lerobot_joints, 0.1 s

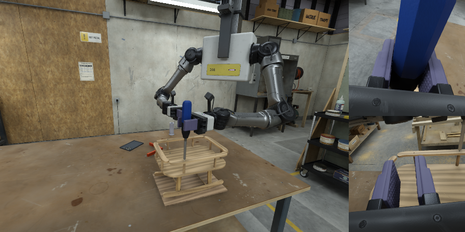R joints 10 39 -43 111 124 -18 90, 427 -73 315, 43 90 0, 90 -43 0, 22. L joints 32 19 -48 86 -38 -15 -107, 654 47 343, 88 -47 0, -47 -88 0, 32. Torso joints 540. Base. Camera 1154 319 519, -82 -51 -25, -54 84 3
{"right_j1.pos": 9.8, "right_j2.pos": 38.8, "right_j3.pos": -43.0, "right_j4.pos": 111.1, "right_j5.pos": 124.2, "right_j6.pos": -18.5, "right_j7.pos": 90.2, "right_grip.pos": 24, "left_j1.pos": 32.1, "left_j2.pos": 19.5, "left_j3.pos": -48.5, "left_j4.pos": 85.6, "left_j5.pos": -37.9, "left_j6.pos": -15.1, "left_j7.pos": -106.5, "left_grip.pos": 34, "t1.pos": 539.7, "forward.pos": 0.0, "left.pos": 0.0, "turn_left.pos": 0.0}

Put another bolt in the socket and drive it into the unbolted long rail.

{"right_j1.pos": 9.8, "right_j2.pos": 38.9, "right_j3.pos": -43.0, "right_j4.pos": 111.1, "right_j5.pos": 124.2, "right_j6.pos": -18.4, "right_j7.pos": 90.3, "right_grip.pos": 24, "left_j1.pos": 32.2, "left_j2.pos": 19.8, "left_j3.pos": -49.0, "left_j4.pos": 85.6, "left_j5.pos": -37.5, "left_j6.pos": -15.3, "left_j7.pos": -106.7, "left_grip.pos": 22, "t1.pos": 539.6, "forward.pos": 0.0, "left.pos": -0.1, "turn_left.pos": 0.0}
